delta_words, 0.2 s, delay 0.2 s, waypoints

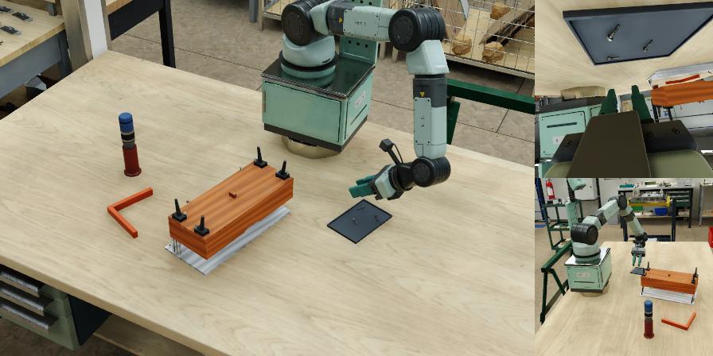R 235 1166 1488, -66 60 46, -57 0 -82, 28. Camera 1239, 0 61 80, 100 0 0

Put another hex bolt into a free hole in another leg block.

R right 5 down 7 away 2 tipaway 1 ccw 18 tipleft 2
